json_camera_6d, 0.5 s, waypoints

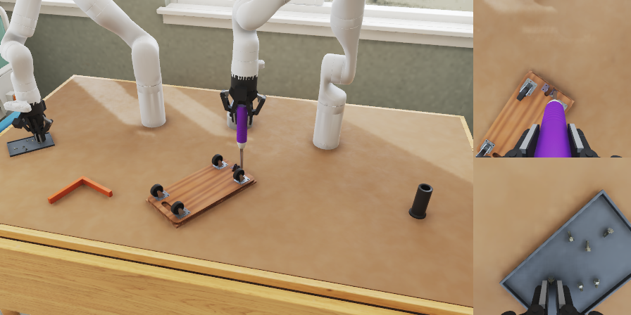R -702 -77 1564, -1 82 58, -98 -14 17, 8. L 16 -120 1312, -4 82 57, 98 16 -15, 36. Camera 868, 0 -82 -57
{"right": {"position": [-0.702, -0.077, 1.564], "rotation": [-0.220, 0.559, -0.799, -0.975, -0.136, 0.173], "gripper": 0.008}, "left": {"position": [0.016, -0.120, 1.312], "rotation": [0.216, -0.545, 0.810, 0.975, 0.158, -0.154], "gripper": 0.036}}

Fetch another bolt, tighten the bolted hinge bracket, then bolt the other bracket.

{"right": {"position": [-0.701, -0.076, 1.565], "rotation": [-0.220, 0.560, -0.799, -0.975, -0.135, 0.174], "gripper": 0.009}, "left": {"position": [0.015, -0.119, 1.313], "rotation": [0.216, -0.545, 0.810, 0.975, 0.157, -0.154], "gripper": 0.027}}
